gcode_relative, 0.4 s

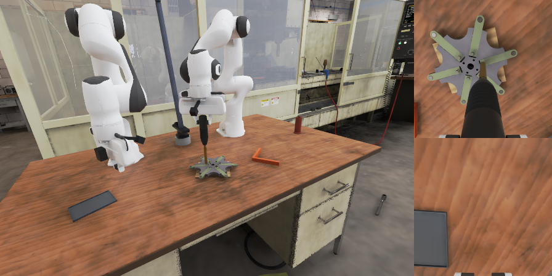R 482 -400 171, 0 0 -100, 94 34 0, 13. L 399 -37 240, 0 0 -100, -72 -69 0, 35. Camera 1143 -393 473, -84 42 -35, 47 88 -6

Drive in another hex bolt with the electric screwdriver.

T1 G91 G1 X0.0 Y0.1 Z0.0
T2 G91 G1 X-0.3 Y0.2 Z-4.4 A0.0 B0.0 C0.0 S26.0
